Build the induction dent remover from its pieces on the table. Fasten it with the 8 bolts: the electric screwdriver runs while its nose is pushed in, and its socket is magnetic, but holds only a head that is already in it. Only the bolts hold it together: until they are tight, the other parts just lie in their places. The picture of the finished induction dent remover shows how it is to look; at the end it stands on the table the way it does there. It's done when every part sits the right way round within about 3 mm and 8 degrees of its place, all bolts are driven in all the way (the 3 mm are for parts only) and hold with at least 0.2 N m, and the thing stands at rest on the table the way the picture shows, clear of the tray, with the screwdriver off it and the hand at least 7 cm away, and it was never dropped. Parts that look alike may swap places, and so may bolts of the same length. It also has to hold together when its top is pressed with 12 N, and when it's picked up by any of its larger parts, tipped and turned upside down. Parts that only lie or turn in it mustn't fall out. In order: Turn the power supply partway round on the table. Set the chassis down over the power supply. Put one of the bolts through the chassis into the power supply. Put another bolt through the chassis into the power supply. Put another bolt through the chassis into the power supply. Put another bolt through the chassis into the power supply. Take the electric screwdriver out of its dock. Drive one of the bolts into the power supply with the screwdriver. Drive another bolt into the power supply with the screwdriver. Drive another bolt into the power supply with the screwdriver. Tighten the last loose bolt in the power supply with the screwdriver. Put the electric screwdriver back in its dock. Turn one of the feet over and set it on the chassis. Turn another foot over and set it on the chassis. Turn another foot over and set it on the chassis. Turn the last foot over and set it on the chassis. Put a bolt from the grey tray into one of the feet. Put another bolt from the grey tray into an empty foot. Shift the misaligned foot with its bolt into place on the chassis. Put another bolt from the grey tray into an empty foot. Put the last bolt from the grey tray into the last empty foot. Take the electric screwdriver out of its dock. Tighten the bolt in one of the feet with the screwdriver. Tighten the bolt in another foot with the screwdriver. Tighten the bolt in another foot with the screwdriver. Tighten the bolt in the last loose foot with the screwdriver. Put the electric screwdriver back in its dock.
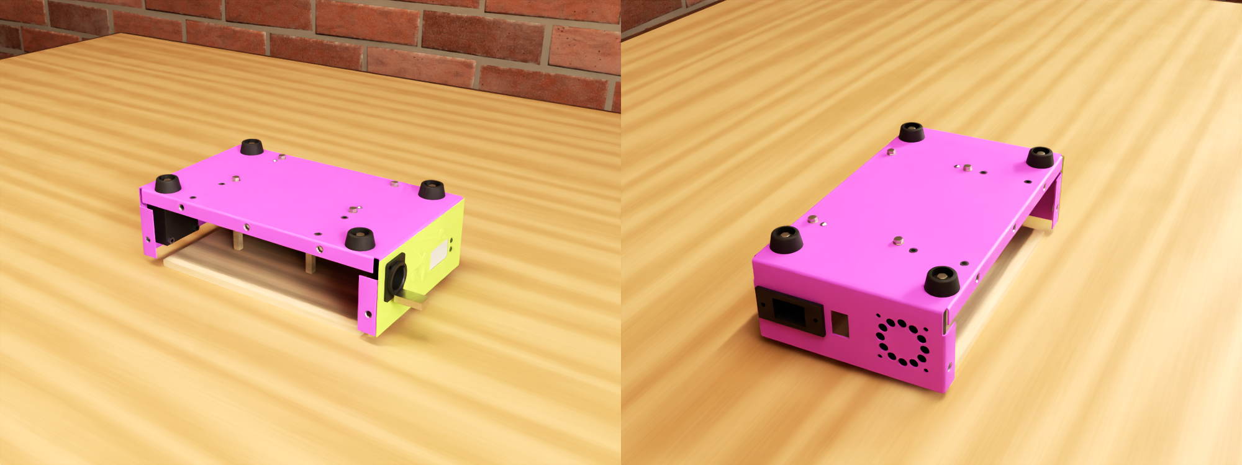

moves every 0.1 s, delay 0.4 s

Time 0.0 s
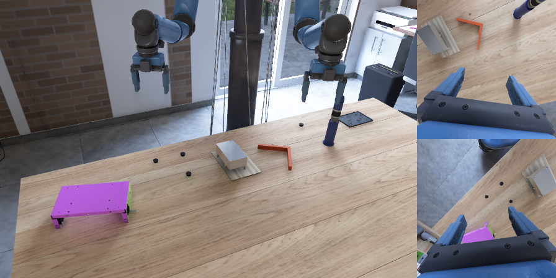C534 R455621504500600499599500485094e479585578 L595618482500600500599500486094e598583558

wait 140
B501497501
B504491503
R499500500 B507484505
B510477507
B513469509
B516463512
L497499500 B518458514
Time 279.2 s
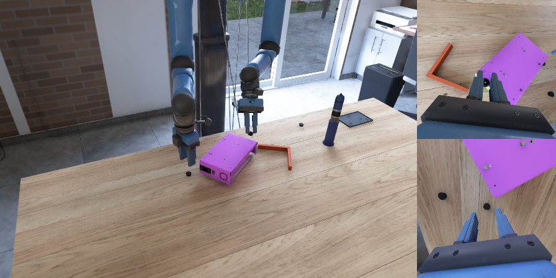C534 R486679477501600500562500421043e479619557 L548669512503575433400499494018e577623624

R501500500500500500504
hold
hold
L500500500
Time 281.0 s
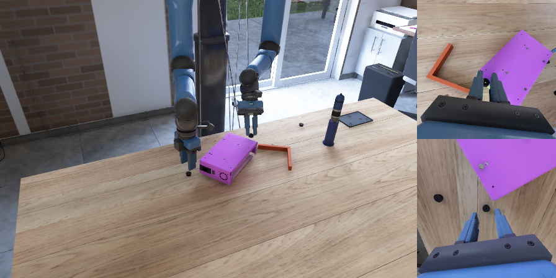C534 R486682477500600500561500421037e479619557 L548671512504574433400500494018e577623624

L501502487
L500503495
L500503499
L500503500
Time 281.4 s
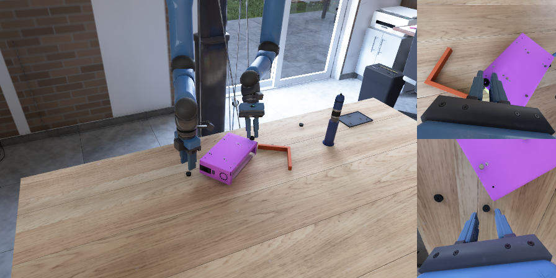C534 R486682477500600500561500421037e479619557 L549671506504574433400500494018e575623618

hold
L501501501500500500514
L501500501500500500512
hold
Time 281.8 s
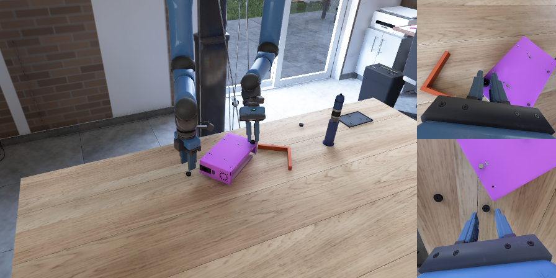C534 R486682477500600500561500421037e479619557 L549673503504574433400500494018e574622617

hold
hold
hold
hold
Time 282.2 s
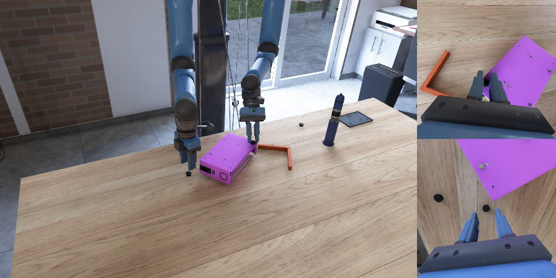C534 R486682477500600500561500421037e479619557 L549673503504574433400500494018e574623617

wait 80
R500501500
R500507501
R500514501
R501520501
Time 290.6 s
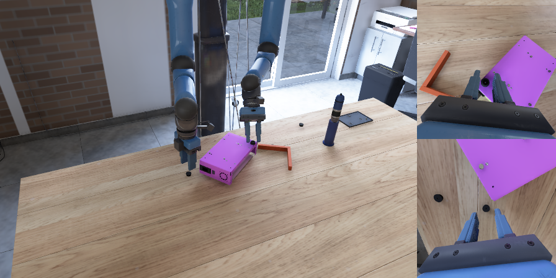C534 R486682477500600500561500421037e479619557 L549673503504574433400500494030e574623617

R501521500
R501516501
R501509501
R501504500
